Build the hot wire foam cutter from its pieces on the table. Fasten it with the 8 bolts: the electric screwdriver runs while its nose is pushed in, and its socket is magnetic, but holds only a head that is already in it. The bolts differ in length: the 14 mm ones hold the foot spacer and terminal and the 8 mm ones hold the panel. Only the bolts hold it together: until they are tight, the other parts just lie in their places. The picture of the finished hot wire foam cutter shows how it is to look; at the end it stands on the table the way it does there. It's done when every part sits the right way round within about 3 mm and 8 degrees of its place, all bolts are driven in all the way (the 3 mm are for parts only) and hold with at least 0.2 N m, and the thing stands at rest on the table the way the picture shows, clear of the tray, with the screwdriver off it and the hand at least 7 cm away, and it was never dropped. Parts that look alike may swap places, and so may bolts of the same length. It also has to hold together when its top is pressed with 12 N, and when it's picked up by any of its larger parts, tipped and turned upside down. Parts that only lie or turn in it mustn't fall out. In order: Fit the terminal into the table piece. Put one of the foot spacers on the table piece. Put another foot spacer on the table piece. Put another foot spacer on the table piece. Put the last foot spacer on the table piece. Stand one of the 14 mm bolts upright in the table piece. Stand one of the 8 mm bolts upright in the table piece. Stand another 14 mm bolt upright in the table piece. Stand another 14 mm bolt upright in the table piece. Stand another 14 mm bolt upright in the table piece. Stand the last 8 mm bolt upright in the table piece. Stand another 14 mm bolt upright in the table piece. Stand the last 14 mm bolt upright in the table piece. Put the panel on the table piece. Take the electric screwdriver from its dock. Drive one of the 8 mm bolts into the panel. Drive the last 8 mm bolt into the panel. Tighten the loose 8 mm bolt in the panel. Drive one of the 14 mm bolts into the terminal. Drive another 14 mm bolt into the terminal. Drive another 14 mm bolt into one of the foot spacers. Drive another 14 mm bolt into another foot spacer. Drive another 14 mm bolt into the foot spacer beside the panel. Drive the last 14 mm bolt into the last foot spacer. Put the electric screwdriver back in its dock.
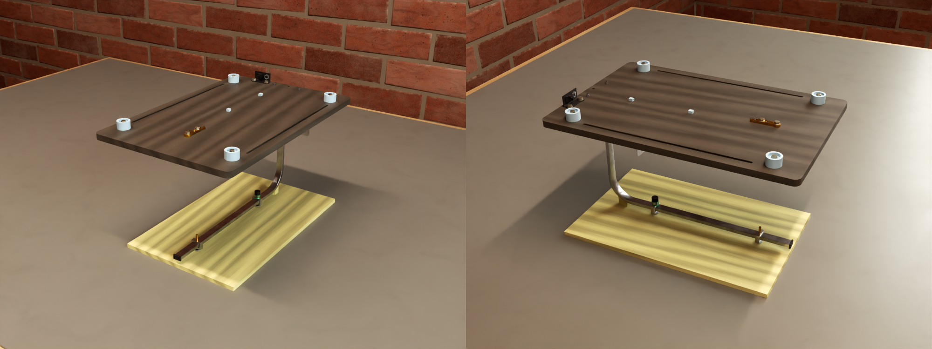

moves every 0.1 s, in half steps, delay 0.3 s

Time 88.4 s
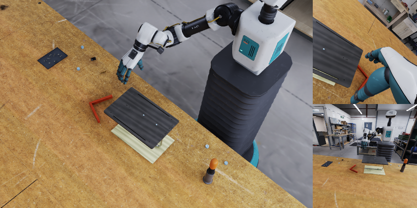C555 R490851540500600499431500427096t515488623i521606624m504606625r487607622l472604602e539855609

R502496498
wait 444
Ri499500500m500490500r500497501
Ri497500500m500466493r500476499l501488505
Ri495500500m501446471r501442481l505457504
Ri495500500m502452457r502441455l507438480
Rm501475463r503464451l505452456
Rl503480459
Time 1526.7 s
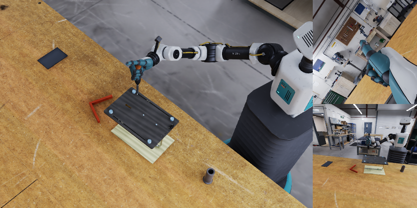C555 R496828515501492400400496499000t564596580i522531565m505529564r489530567l472538571e590866593

R485518469t496502499
R494516483502498500500t496502499
R499512492
R502508496
hold
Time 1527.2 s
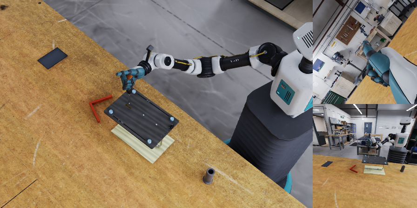C555 R487830502502493400400496499000t556599578i522531565m505529564r489530567l472538571e583869571

hold
hold
hold
hold
hold
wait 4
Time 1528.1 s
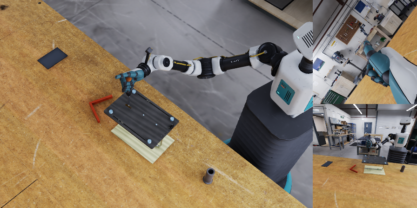C555 R487832501502493400400496498000t555600578i522531565m505529564r489530567l472538571e583869569

hold
hold
hold
hold
hold
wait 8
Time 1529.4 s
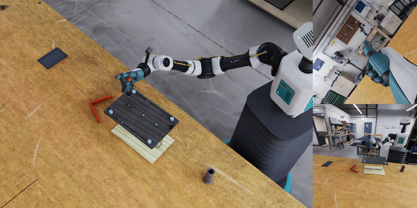C555 R487832501502493400400496498000t555600578i522531565m505529564r489530567l472538571e583869569

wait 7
R504496498
R506498497
R506498497
hold
R506496497
R506498497
R504498500
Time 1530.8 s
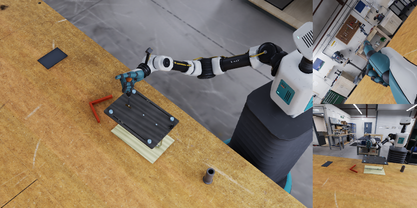C555 R487832501502493400400496498000t555600578i522531565m505529564r489530567l472538571e583870569

hold
hold
hold
hold
hold
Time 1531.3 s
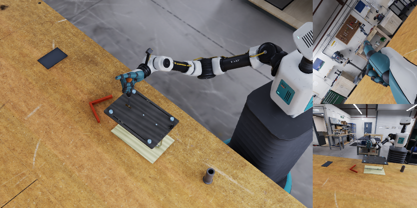C555 R487833501502493400400496498000t555600578i522531565m505529564r489530567l472538571e583870569

hold
hold
hold
hold
hold
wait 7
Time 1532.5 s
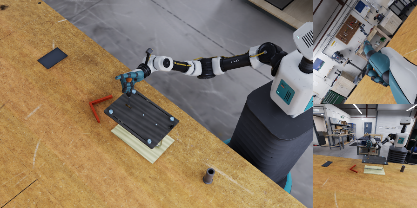C555 R487833501502493400400496498000t555600578i522531565m505529564r489530567l472538571e583870569

hold
hold
hold
hold
hold
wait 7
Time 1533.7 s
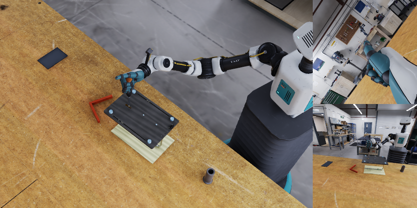C555 R487833501502493400400496498000t555600578i522531565m505529564r489530567l472538571e583870569

hold
R506496497
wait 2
R504496498
hold
R504498500
hold
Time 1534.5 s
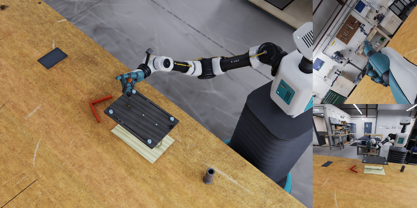C555 R487833501502493400400496498000t555600578i522531565m505529564r489530567l472538571e583870569

hold
R504496500
R504498500
hold
hold
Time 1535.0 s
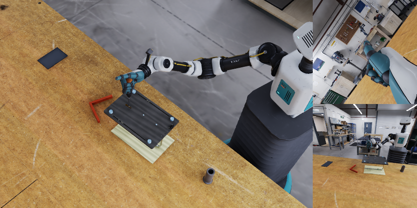C555 R487833501502493400400496498000t555600578i522531565m505529564r489530567l472538571e583870569

R504496498
hold
R504498498
hold
R504498498
R504498498
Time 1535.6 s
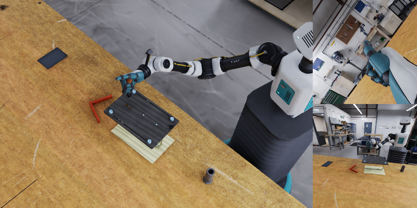C555 R487834501502493400400496498000t555600578i522531565m505529564r489530567l472538571e583871569

hold
R504496500
R504498500
R504498502
hold
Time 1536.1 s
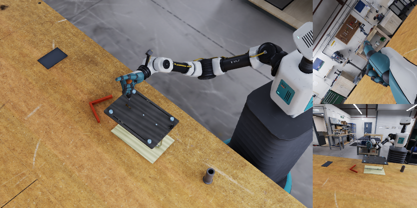C555 R487835501502493400400496498000t555600578i522531565m505529564r489530567l472538571e584871569

R504496500
R504496500
R504498500
R504498500
R504494500
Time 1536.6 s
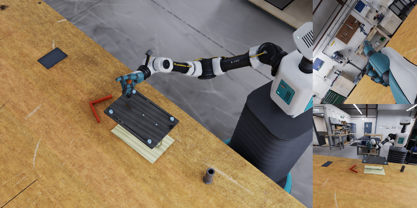C555 R487835501502493400400496498000t555600578i522531565m505529564r489530567l472538571e584871569

hold
hold
hold
hold
hold
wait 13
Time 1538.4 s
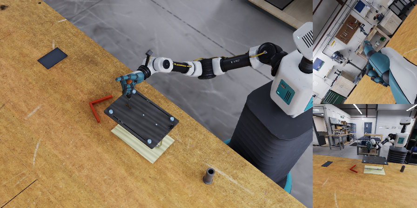C555 R487835501502493400400496498000t555600578i522531565m505529564r489530567l472538571e584871570

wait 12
R504496498
hold
R504498498
R504498498
hold
R504498500
hold
R502496502
hold
R502496500
R502496498
R504494496500500500500
hold
R506494497
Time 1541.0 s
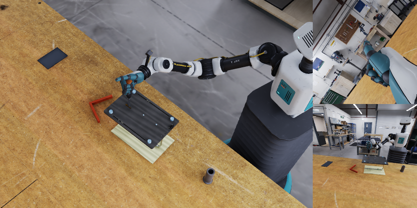C555 R487835501502493400400497498000t555600578i522531565m505529564r489530567l472538571e584871569

R508494499
R508494501
R504494504
hold
R500496500
